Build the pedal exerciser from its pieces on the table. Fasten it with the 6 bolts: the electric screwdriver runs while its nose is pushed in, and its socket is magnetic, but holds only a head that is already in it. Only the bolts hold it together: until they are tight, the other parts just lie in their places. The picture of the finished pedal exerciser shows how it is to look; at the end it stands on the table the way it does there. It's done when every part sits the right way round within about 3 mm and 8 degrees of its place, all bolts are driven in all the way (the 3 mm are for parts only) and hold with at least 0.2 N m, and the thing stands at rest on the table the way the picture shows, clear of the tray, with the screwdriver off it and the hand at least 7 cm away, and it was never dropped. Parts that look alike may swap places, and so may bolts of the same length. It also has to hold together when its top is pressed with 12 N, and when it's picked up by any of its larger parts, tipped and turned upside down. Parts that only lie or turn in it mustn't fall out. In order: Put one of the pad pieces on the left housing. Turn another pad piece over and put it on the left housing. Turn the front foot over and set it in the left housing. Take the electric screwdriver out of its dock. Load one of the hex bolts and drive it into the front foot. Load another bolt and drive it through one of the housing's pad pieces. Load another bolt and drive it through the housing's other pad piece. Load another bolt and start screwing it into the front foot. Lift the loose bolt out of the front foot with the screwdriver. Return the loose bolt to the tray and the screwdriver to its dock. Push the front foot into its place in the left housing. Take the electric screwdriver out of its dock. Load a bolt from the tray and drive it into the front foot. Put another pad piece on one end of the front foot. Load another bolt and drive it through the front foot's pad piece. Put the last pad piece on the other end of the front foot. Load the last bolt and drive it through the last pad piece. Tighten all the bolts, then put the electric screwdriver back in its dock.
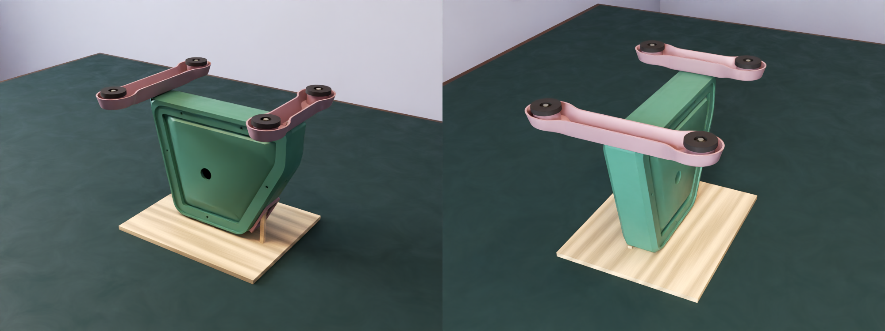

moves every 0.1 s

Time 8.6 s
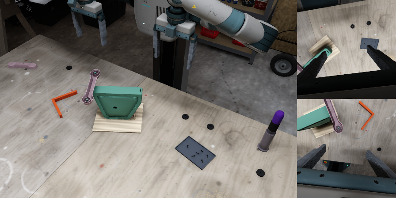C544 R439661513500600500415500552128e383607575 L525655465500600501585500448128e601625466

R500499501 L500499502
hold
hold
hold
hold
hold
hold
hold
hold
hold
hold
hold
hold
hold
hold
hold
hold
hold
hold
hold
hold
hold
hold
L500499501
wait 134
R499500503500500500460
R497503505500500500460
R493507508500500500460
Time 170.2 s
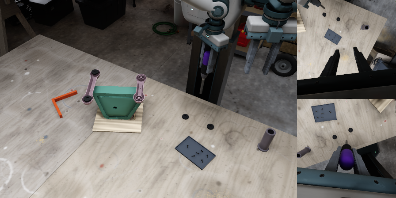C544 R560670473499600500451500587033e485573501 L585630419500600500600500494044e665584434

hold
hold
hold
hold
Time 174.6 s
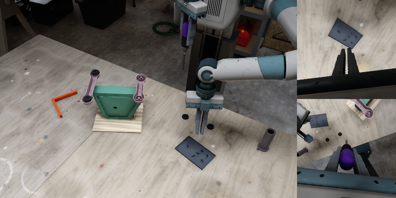C544 R539644484500600500451500587033e465560521 L552706420499598480600500494007e634617422

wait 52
L500497501
L500495501
L500491501
L499488501
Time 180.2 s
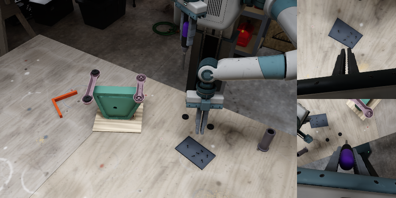C544 R539644484500600500451500587033e465560521 L552706420499598480600500494007e634617422

L498488502
L497493503501500500500
L495505505503499500500
L493518506505499500500
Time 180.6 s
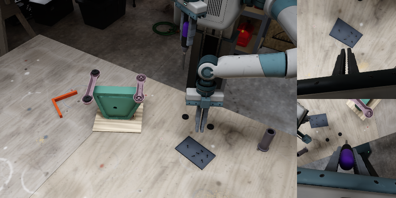C544 R539644484500600500451500587033e465560521 L551703420499598480600500494007e634616422

L490534509506499499500
L488545511507499499500e480526500
Re499502500 L487552513508498499500
L486552511507498500500
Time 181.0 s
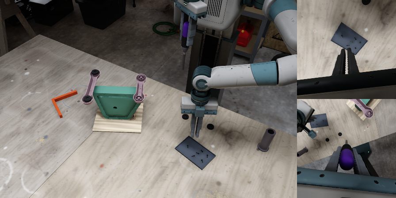C544 R539645484500600500451500587033e465560521 L548714422500599487600499495007e628623422

L489546509506498500500
L492540507504499500500
L495528505
L497518503501500501500
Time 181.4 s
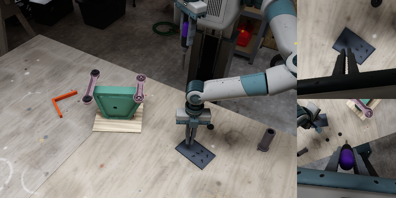C544 R539644484500600500451500587033e465560521 L545729425501600494600499497007e623630423

hold
L500503501
L500500501500500500500
hold
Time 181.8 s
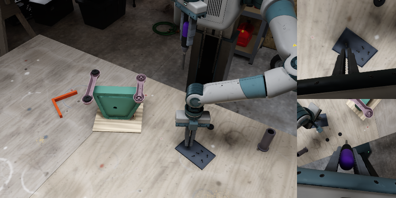C544 R539644484500600500451500587033e465560521 L545732425500600495600500497007e623632423

hold
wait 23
L500500501
L500502501500499500500
L500505501
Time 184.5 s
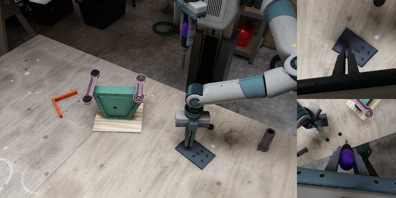C544 R539644484500600500451500587033e465560521 L545732425500600495600500497007e623632423

L500506501
L500507501500499500500
L500508501
L500508501500499500500
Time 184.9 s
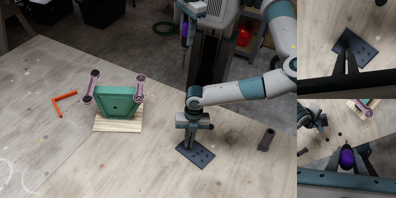C544 R539644484500600500451500587033e465560521 L545734425500600495600500498007e623634424

L500507501500499500500
L500506501
L500506501500499500500
L501506501
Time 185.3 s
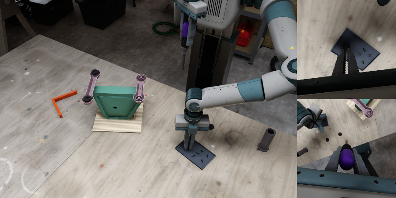C544 R539644484500600500451500587033e465560521 L545737425500600495600500499007e622635424

L501506502500499500500
L500506502
L500506502
L500506501
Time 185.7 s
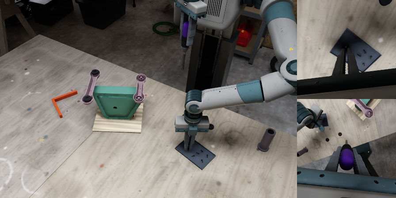C544 R539644484500600500451500587033e465560521 L545739425500600495600500500007e622637424

L500506500
L500505500
L500505500
L500499501
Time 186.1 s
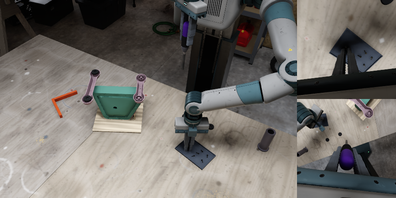C544 R539644484500600500451500587033e465560521 L545741425500600495600500500007e622638425

hold
hold
hold
hold
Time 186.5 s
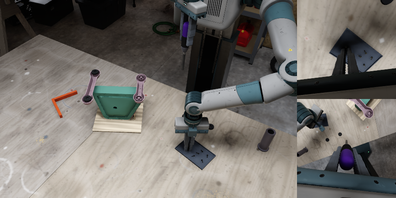C544 R539645484500600500451500587033e465560521 L545741425500600495600500500007e622638425

hold
hold
hold
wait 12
L500499501499500500493
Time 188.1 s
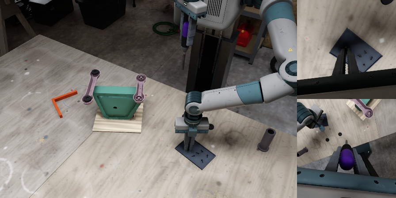C544 R539644484500600500451500587033e465560521 L545741425500600495600500500005e622638425

hold
hold
L501499501500500500500
hold
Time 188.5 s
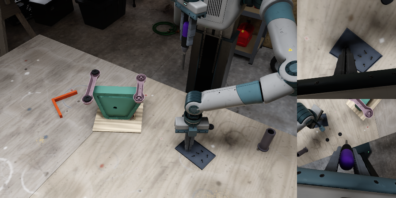C544 R539644484500600500451500587033e465560521 L545741425500600495600500500002e622638425

hold
hold
hold
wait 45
R499499499500502500500 L499497502
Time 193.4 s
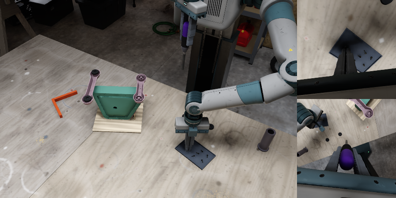C544 R539644484500600500451500587033e465560521 L545741424500600495600500500002e622638425

R497499495500504500500 L499495502
R494499488500508500500 L499491502
R490499481500511500500 L500486502501499501500
R486499472499516500500 L498480504503497503500
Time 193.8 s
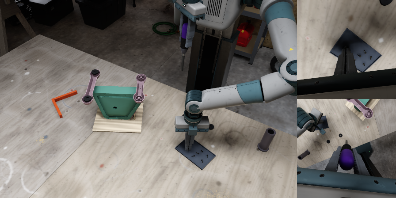C544 R538645480500600500457500590033e465560520 L545739425500600495600500500002e622637424

R483499466499520500500 L496475508507495506500
R482500460499523500500e504505493 L492470516513491511500
R481501457499524500500 L490466522519487515500
R481504459499522501500 L486462528526483520500
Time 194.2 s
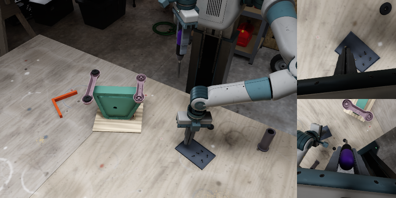C544 R533645470500600500475500597033e465562518 L543732427493600503600507507002e629634424

R482505463499520501500 L484458533532480522500
R486506472499516501500 L482456536537479523500
R489506480499512500500 L481453537540479523500
R493506489499508500500 L482452537542480521500
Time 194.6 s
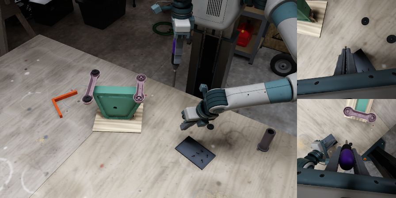C544 R528648458499600500498500600033e467564516 L538718439465587535591523536002e644638426

R496504495 L482450536544481520500
L483448536545483518500
L483448534545486517500
L486453529541489514500
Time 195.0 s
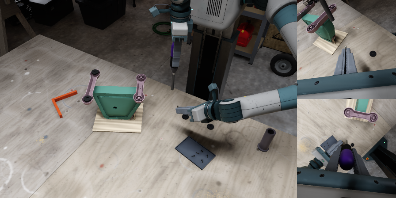C544 R527649456499600500501500600033e467565515 L533705448443560557578518559002e653647431

L489461524536492512500e505531513
L492471518527495509500
L495479513519497506500
L497487509511498503500
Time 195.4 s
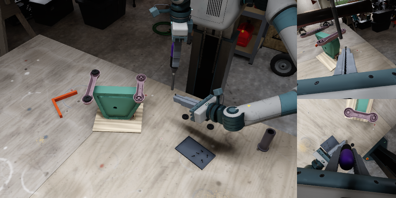C544 R527649456499600500501500600033e467566515 L530692455432527568571502570002e655655435

hold
hold
hold
hold
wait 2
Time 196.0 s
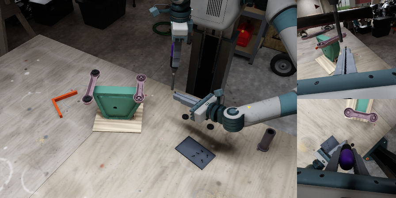C544 R527649456499600500501500600033e467566515 L529691456431523569570499571002e655656435

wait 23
R500499502
R502500502
R505502503
R508504503
R510506503e507502494
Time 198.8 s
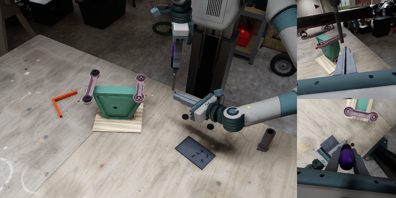C544 R528650456499600500501500600033e468566514 L529691456431523569570499571002e655656435

R508506503
R505505503
R502504503 L500498501
R500503503
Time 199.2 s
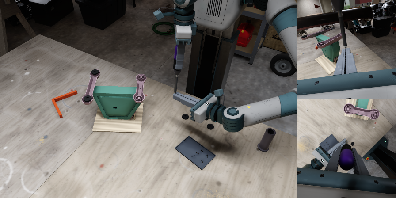C544 R530652457499600500501500600033e469566513 L529691456431523569570499571002e655656435

hold
R499500502
hold
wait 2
L500498502501500501500
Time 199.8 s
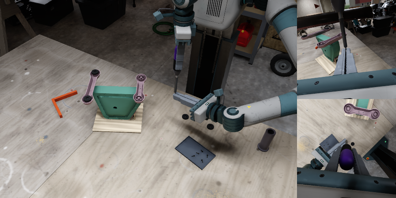C544 R530653457500600499501501600033e469566513 L529691456431523569570499571002e655656435

hold
hold
hold
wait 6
R501499502
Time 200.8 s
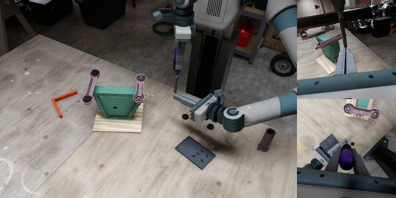C544 R530653457500600500501500600033e469566513 L529691456431522569570499571002e655657436

R502499502
hold
R502499503
R501499503 L499498501
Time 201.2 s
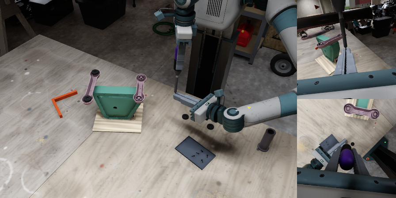C544 R530653457499600499501501600033e469566513 L530691456431522569571499571002e655657436

R499499504
R498499503501500499500
R497499502
hold
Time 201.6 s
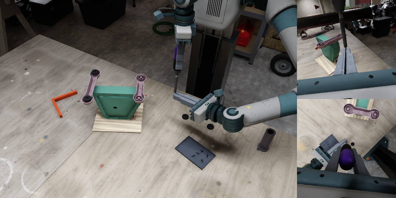C544 R530653457499600499501501600033e469566514 L529691457431522569571499571002e655657435

R498500500
R500500500
R502500500
R502500501500495500500
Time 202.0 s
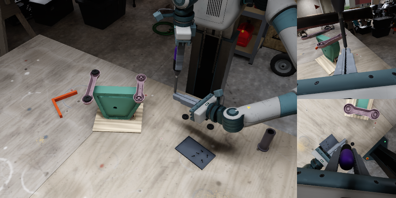C544 R530653456500600500501500600033e469567513 L529691456431522569570499571002e655657435

R501500502500488500500
R500500503500481499500
R500499503500477499500
R500498503500475499500e496509498
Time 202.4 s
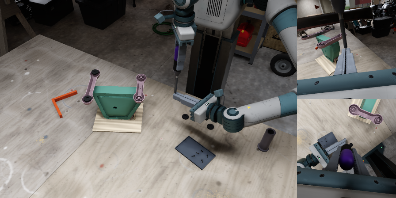C544 R530653457499600500485500599033e468568513 L529691456431522569570499571001e655657435

R500498503500474499500
R501498502500474499500
R501498502500474499500
R500498502500474500500
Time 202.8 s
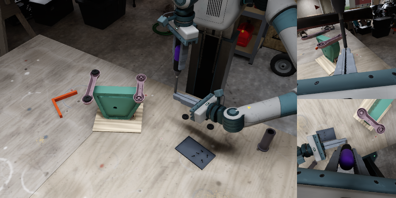C544 R530653457499600499458500591033e467571512 L529691456431522569570499571002e655657435

R500498502500474500500
R500498502500475499500
R500498503500475499500e496508497
R500499503500475499500
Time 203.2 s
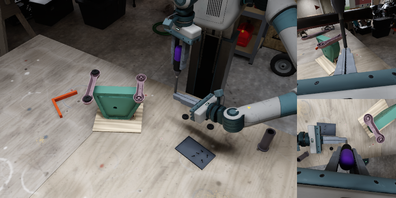C544 R530653457499600499435500576033e466573512 L529691456431522569570499571001e655657436

R500498503500474500500
R500499502501474500500
R500499502501474499500
R500499502501475499500
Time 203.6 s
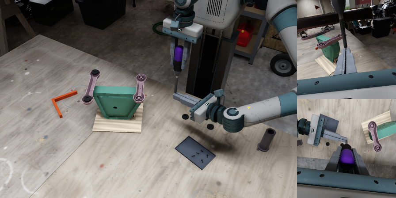C544 R530653457499600499414500552033e465575511 L529691456431522569571499571001e655656436

R500499502500475499500
R500499502500475499500
R500499503500474499500e498508498
R500499503501479499500
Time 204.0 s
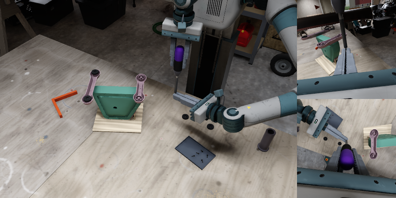C544 R530653457499600499404500527033e464578510 L529691456431522569570499571001e655656436

hold
R501499502
hold
hold
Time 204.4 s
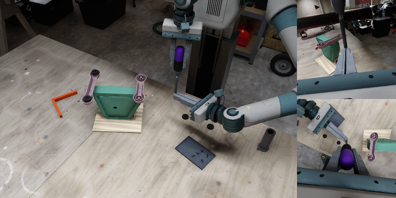C544 R530653457499600500402499519033e464578510 L529691456431522569571499571001e655656436

hold
R500499503500500499500
hold
hold
hold
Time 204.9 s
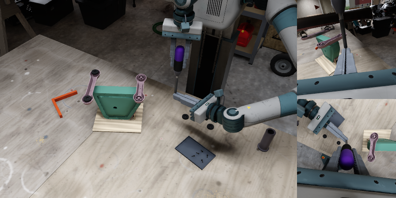C544 R530653457499600499402499519033e464578510 L529691456431522569571499571001e655656436

hold
hold
hold
L500499501499500500514
L500499501499500500511
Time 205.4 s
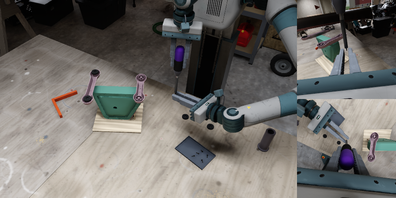C544 R530654457500600500402500519033e464578510 L529691456431522569571500571015e655656436

hold
L500500502
hold
hold
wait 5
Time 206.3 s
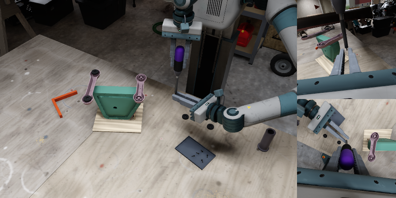C544 R530654457500600500402500519033e464579510 L529691456431522569571500571012e655656436

hold
hold
hold
hold
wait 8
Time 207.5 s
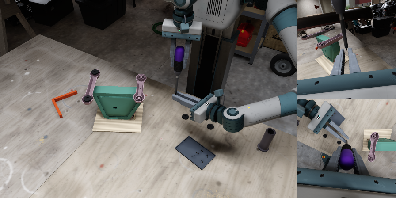C544 R530654457500600500402500519033e464579510 L529691456431522569571500571012e655656436

hold
hold
hold
hold
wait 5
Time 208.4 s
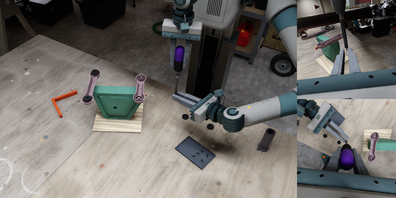C544 R530654457500600500402500519033e464579510 L529691456431522569571500571012e655656436

hold
hold
hold
hold
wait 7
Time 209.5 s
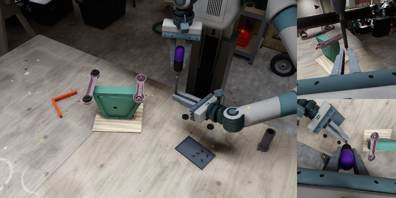C544 R530654457500600500402500519033e464579510 L529691456431522569571500571012e655656436

hold
hold
hold
hold
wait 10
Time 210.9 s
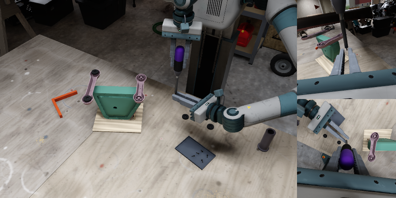C544 R530654457500600500402500519033e464579510 L529691456431522569571500571012e655656436

hold
hold
hold
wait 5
R500497501 L500499500
